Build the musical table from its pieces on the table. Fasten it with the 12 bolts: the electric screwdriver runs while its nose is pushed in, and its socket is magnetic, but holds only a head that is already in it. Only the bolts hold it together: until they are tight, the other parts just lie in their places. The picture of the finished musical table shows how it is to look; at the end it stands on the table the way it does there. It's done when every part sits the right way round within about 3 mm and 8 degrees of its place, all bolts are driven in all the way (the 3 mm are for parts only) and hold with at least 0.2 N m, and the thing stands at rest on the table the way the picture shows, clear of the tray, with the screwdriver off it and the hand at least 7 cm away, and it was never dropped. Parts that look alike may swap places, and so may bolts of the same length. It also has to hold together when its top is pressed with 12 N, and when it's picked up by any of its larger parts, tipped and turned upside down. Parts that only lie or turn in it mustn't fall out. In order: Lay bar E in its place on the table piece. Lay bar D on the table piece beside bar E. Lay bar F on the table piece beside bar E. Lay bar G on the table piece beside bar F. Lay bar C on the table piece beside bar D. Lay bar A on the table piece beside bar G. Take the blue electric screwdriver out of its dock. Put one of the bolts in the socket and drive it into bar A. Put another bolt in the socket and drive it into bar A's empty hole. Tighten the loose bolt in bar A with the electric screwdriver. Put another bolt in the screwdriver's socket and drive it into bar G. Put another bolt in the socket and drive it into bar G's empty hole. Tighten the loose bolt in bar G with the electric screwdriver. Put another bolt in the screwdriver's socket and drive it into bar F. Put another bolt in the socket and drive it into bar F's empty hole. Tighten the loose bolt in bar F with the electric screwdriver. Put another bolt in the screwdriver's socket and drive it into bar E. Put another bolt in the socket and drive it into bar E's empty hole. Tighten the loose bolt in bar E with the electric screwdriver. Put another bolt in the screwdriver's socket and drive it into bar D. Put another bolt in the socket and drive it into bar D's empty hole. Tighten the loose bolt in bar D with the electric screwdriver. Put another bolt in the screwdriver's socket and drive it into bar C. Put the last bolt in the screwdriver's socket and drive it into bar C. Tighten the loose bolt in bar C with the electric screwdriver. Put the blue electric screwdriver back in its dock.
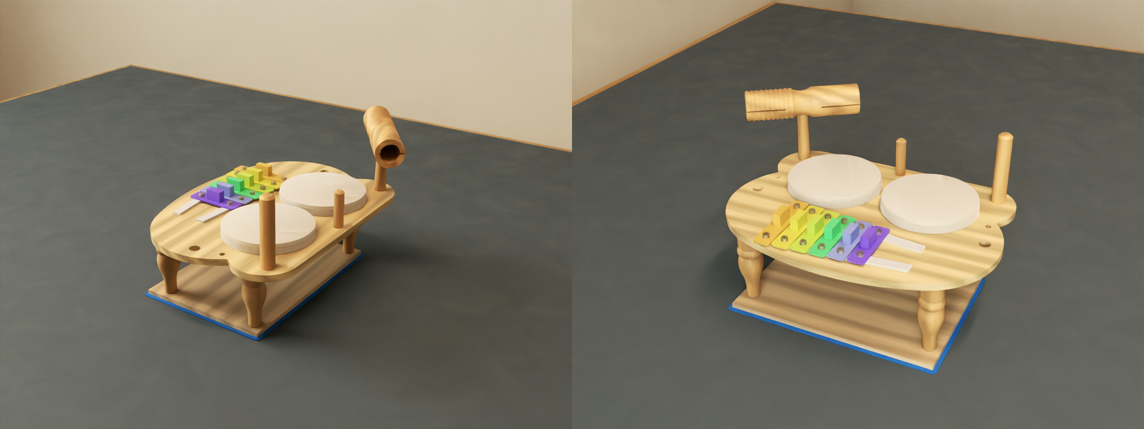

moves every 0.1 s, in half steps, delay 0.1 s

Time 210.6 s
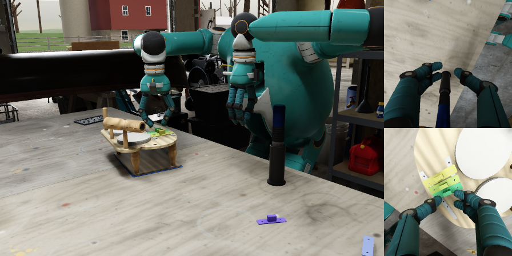C516 R472566509500600500400499495022t500480646i512519647m488519646e460511583 L533558475499600500564500577022t500520645i512482646m488481647e605503452

R500484500
R500492500
hold
hold
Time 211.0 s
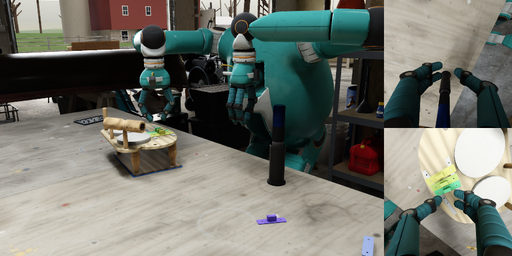C516 R471563509500600500400500495022t500480646i512519647m488519646e460510583 L533558475499600500564500577022t500520645i512482646m488481647e605503452

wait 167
L500498500
L500490500
L500476500
L498454500
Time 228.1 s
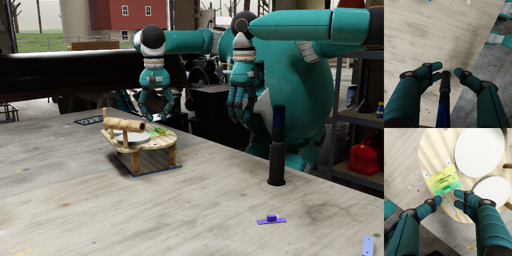C516 R471563509500600500400500495022t500480646i512519647m488519646e460510583 L533555475500600500564500577022t500520645i512482646m488481647e605502452

L498436500
L500430502
L502436502e497472505
L502454502
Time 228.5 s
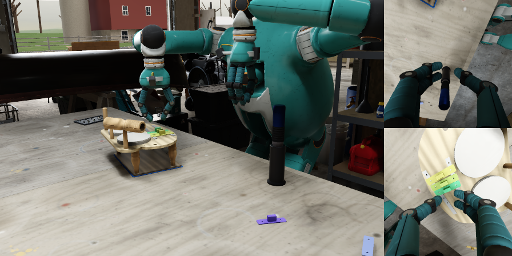C516 R471563509500600500400500495022t500480646i512519647m488519646e460510583 L533542476499600500564500577022t500521645i512482646m488481647e604497453

L502472500
L502490500
hold
hold
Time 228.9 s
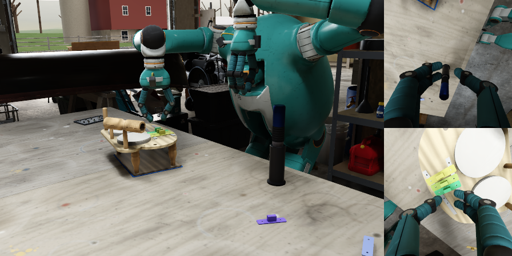C516 R471563509500600500400500495022t500480646i512519647m488519646e460510583 L533538476499600501564500577022t500520645i512482646m488481647e603495453

hold
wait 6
B499504500
B498511500
B496519500
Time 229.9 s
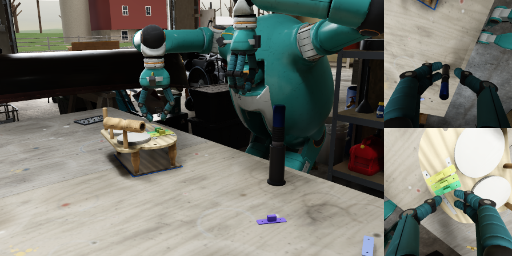C516 R472563508500600500400500495022t500480646i512519647m488519646e462510581 L534538475500600500564500577022t500521645i512482646m488481647e605495452

B495525500
B496525501
B497520501
B498512500
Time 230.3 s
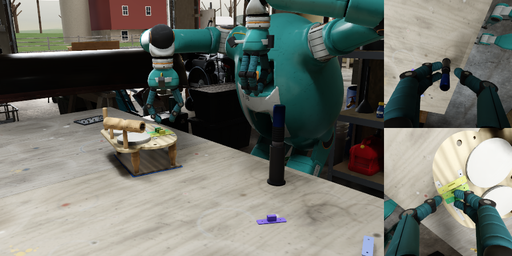C516 R481563501499600500400499495022t500480646i512519647m488519646e469509574 L543538467499600501564500577022t500520645i512482646m488481647e613495445

hold
hold
hold
hold
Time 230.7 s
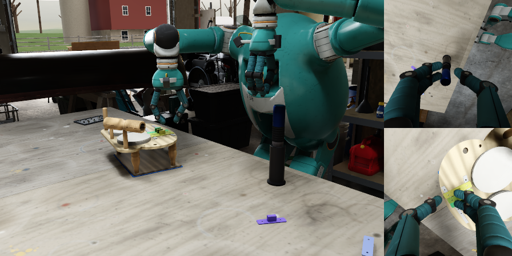C516 R481563500499600500400499495022t500480646i512519647m488519646e470509574 L543538467499600500564500577022t500521645i512482646m488481647e613495445

hold
hold
hold
hold
hold
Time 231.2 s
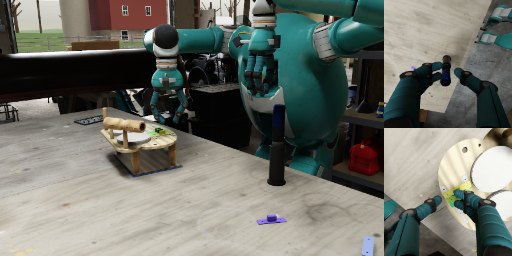C516 R481563500500600500400500495022t500480646i512519647m488519646e470510574 L543538467499600500564500577022t500521645i512482646m488481647e613495445

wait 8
R496500511500502500500 L502500491500490500500
R489498527500504500500 L506500480500478500500i500499500
R479498549500508500500 L513502461500458500500
R469498569500512500500 L519502443500436500500t500501500i500498500m500499500
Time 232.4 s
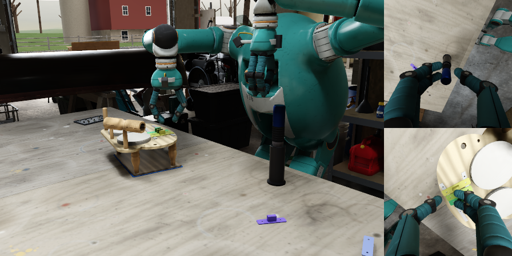C516 R479563505499600500400499498022t500480646i512519647m488519646e467509579 L545538462499600500549500587022t500521645i512481646m488481647e616495445

R465502582500516500500 L523502432500424500500
R464504587500518500500 L524500426500420500500m500498500
R463504589502516498500 L528502425500418500500m500499500
R463500589502516498500t500499500i500501500m500501500 L532506426500418498500t500501500i500499500m500499500
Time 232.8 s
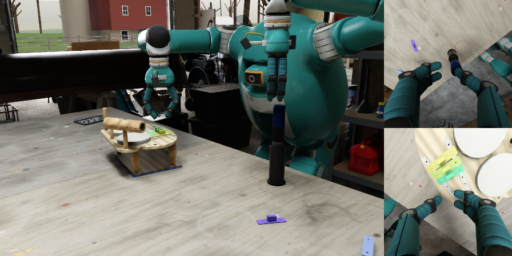C516 R472563522499600499400499509022t500480646i512519647m488519646e459510598 L549538448499600501499499600025t500521645i512480646m488480647e624494446

R463500593502516500500 L531518429500418498500
R462502595502516500500 L527528431500418500500m500499500
R461506593500518500500 L524538434498418500500i500499500e517498505
R463510591500518500500t500499500m500501500 L522544437498418498500t500501500m500499500
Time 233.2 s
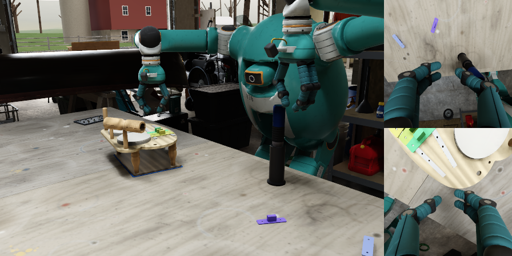C516 R463564545499600499403500523024t500479646i512520647m488520646e457508620 L556544431499600501434499575026t500522645i512479646m488479647e629494447

R465518591502516500500 L521546441500418500500m500499500
R465524589502516500500 L521550441500418500500t500502500i500499500m500499500
R464524587500516500500 L521548439498418500500m500499500
R462520585500516500500i500501500 L518546437498418500500i500499500m500499500
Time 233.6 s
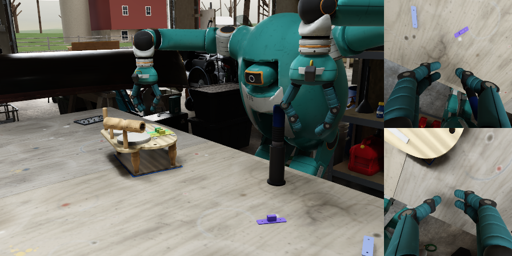C516 R456568562499600500406500534025t500478646i512520647m488521647e460507640 L560553419499600501404499529028t500523645i512478646m488478647e630497447

R463520589502516500500 L519544441500418500500i500499500m500499500
R465522591502516500500e533472573 L522542445500418498500t500501500i500499500m500499500
R467520590500516500500 L523542442500418498500i500499500
R467516590500516500500t500499500m500501500 L523544440498418500500i500499500m500499500
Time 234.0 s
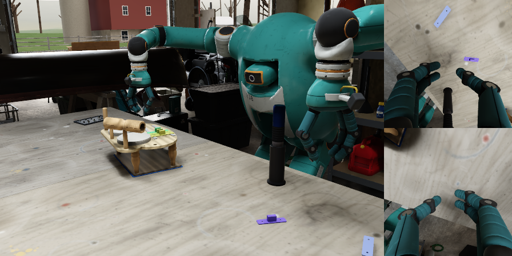C516 R448572582499600500411499545025t500478646i512521647m488521647e467501656 L565562406500600500405500468030t500524645i512477647m488477647e627499446

R467524592502516498500 L523554440500418498500i500499500
R461516591500518500500 L520544435498418500500t500501500i500499500m500499500
R459520590500518500500 L520546437498418500500i500499500m500499500
R459524583500516500500i500501500 L522546438498420500500
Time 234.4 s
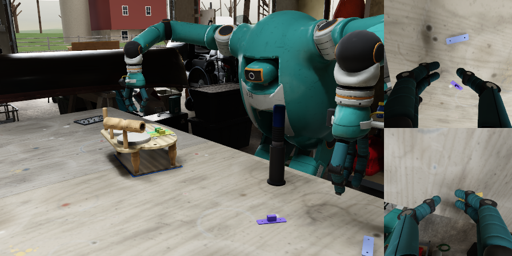C516 R441576602500600500417500556027t500477646i512521647m488521647e475496666 L570573392500600501443500418032t500525645i512476647m488476647e621506444

R465526572500512502500 L521542449498434498500
R475526558500510502500 L515536464500452498500
R485520536 L510524480498472500500
R494514513500504500500 L505516493498488500500
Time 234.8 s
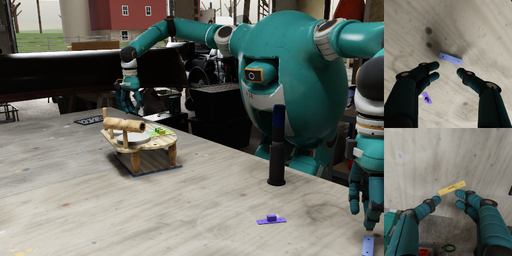C516 R434582617500600500423500564027t500477646i512522647m488522647e478494669 L573582383500600501484501401033t500526645i512475647m488476647e615512443

R500506502
hold
hold
hold
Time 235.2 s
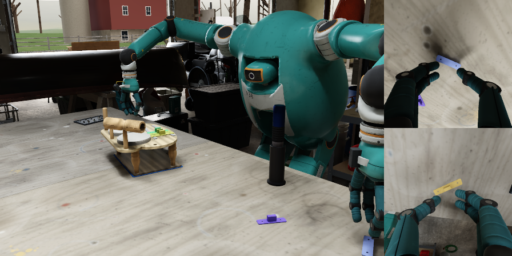C516 R434583618500600500424500564027t500477646i512522647m488522647e478494669 L574583382500600500487500401033t500526645i512475647m488476647e615512443

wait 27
L498502500500502500500
L489510504500508500500
L479520508500514500500
L476530513500520500500
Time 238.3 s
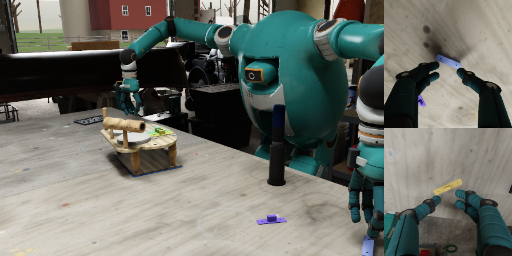C516 R434583618500600500424500564027t500477646i512522647m488522647e478494669 L571585383500600500481500402033t500526645i512475647m488476647e614513443

L480536512500518500500
L489534506500510500500
L500528500
L509516494
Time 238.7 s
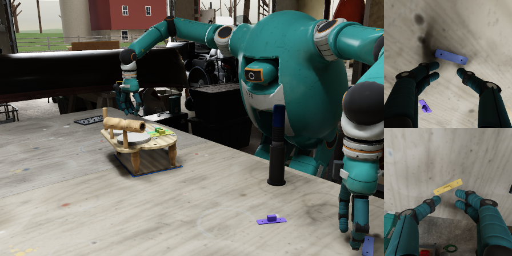C516 R434583618500600500424500564027t500477646i512522647m488522647e478494669 L569592385500600500473500404033t500526645i512475647m488476647e612517444

L513506493
L515500493
L516496491
L516496491
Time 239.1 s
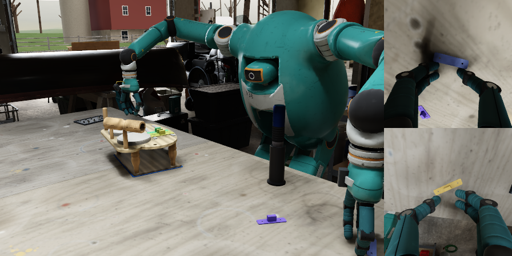C516 R434583618500600500424500564027t500477646i512522647m488522647e478494669 L572593383500600500473500404033t500526645i512475647m488476647e613517444

L518498490
L518498490
L516498491
L513498491
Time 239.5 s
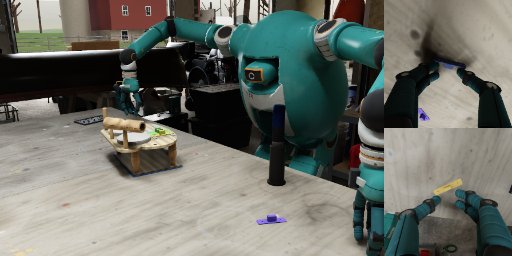C516 R434583618500600500424500564027t500477646i512522647m488522647e478494669 L576592381500600500473500404033t500526645i512475647m488476647e613517444

L507500495
hold
hold
hold
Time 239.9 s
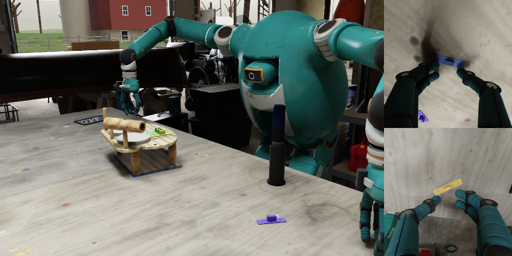C516 R434583618500600500424500564027t500477646i512522647m488522647e478494669 L577592380500600500473500404033t500526645i512475647m488476647e613517444

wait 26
L502500500m500501500
L504502499500492500500t500497499i500503499m500503499
L507504496500484500500t500496499m500504499
L509506494500478500500t500496499i500504499m500504499
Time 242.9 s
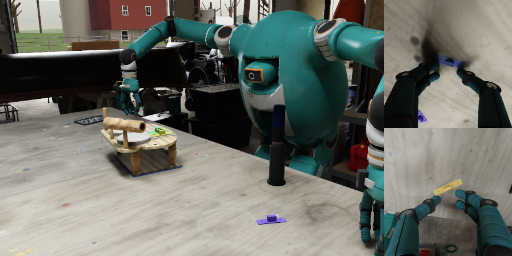C516 R434583618500600500424500564027t500477646i512522647m488522647e478494669 L578593380500600500479500402029t500524645i512477646m488478646e613518444

L509506494500476500500t500497500
L505506497500484500500t500497500i500502500m500502500
L504506499i500502500m500502500
Lt500498500i500502500m500502500
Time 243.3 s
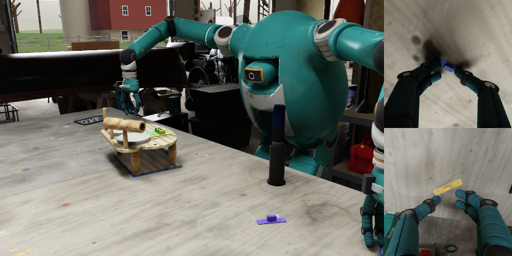C516 R434583618500600500424500564027t500477646i512522647m488522647e478494669 L579594379500600500490500400023t500520644i512480646m488480646e613518444

L500502500t500498500i500503500m500503500
Lt500499501i500502501m500502501
Lt500498501i500503501m500503501
Lt500497501i500503501m500504501
Lt500496500i500504500m500505500
Lt500495500i500499500m500506500
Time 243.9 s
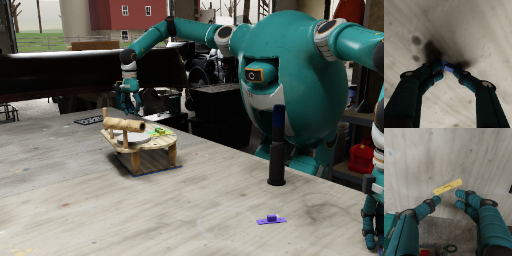C516 R434583618500600500424500564027t500477646i512522647m488522647e478494669 L579594379500600500490500400015t500517646i512483647m488486647e613518444

Lt500501500m500506500
Lm500506500
Lt500502500m500506500
Lt500499500i500500501m500501499
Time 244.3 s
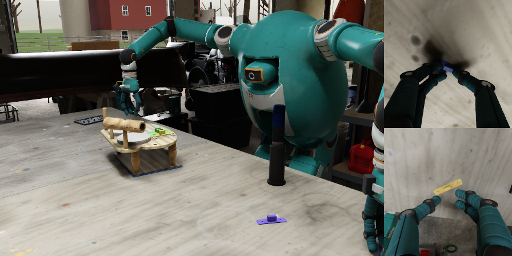C516 R434583618500600500424500564027t500477646i512522647m488522647e478494669 L579594379500600499490499400013t500517645i512482646m488492647e613518444

Lt500496499i500502500m500502499
Lt500495498i500503499m500502498
Lt500495498
Li500503499
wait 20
L500500500
L500494500
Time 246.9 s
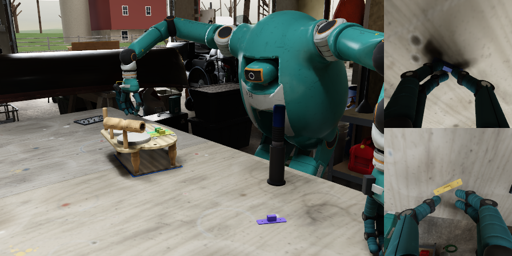C516 R434583618500600500424500564027t500477646i512522647m488522647e478494669 L579594379500600500490500401008t500514644i512484646m488495645e613519444

L498482502
L490462512500502500500
L478446525500506500500
L461446542500508500500
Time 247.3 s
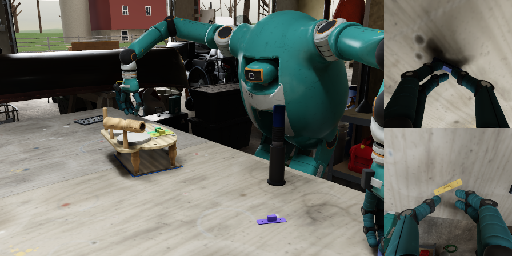C516 R434583618500600500424500564027t500477646i512522647m488522647e478494669 L578588381500600500489500401007t500514644i512484646m488495645e617513444

L448456559500510500500
L440460569500510500500
L439458571502510500500
L437458572502510500500
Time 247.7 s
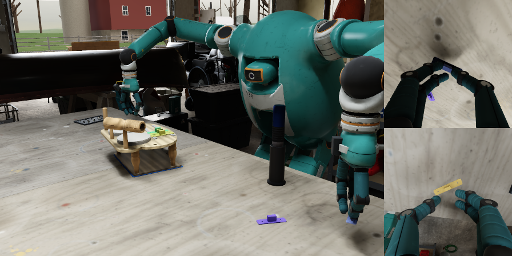C516 R434583618500600500424500564027t500477646i512522647m488522647e478494669 L566578394500600499481499402007t500514644i512484646m488495645e621507444

L435460572502512502500
L435460572502512500500
L439460573500510500500t500498500
L439462573500510500500
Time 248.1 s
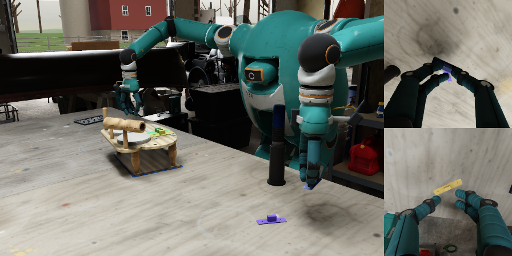C516 R434583618500600500424499564027t500477646i512522647m488522647e478494669 L551568412500600499472499404007t500514644i512484646m488495645e618504444

L439462571502510500500e469486498
L435468572502512500500i500503499m500501500
R500500500 L433476574502512500500
L434482576500510502500
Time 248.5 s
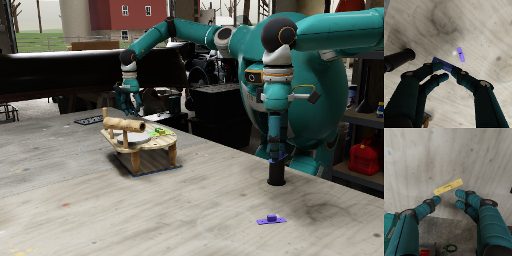C516 R434583618500600500424500564027t500477646i512522647m488522647e478495670 L538562426500600500465500406007t500513645i512484646m488495645e610502443

L436496578500510500500t500497499
L436498578502512500500
L434502576502512500500
L434502578500510502500i500504499
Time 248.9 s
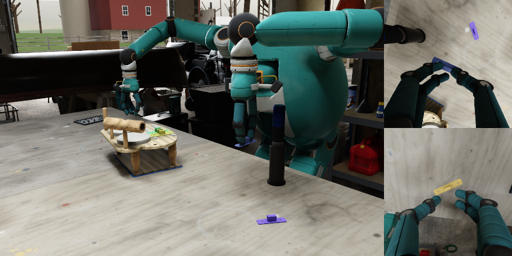C516 R434583618500600500424499564027t500477646i512522647m488522647e478495670 L522561446500600500456500410006t500513645i512483646m488496645e597504444

L434502580500510502500
L435500582500510500500
L435498584500510500500
L435502582500512500500e427502533
